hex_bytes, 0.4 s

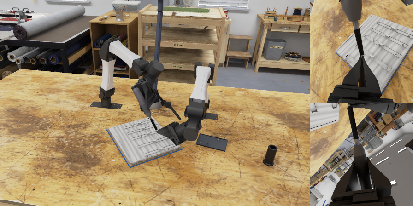R -33 577 977, -26 29 -92, 80 -47 -37, 31. L 33 685 953, -75 63 18, 46 31 83, 2. Camera 798, 1 49 87, 100 -2 0

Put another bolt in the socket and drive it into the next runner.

8017FE8138087FC7FEA557F17E780A7F08067EEFB4
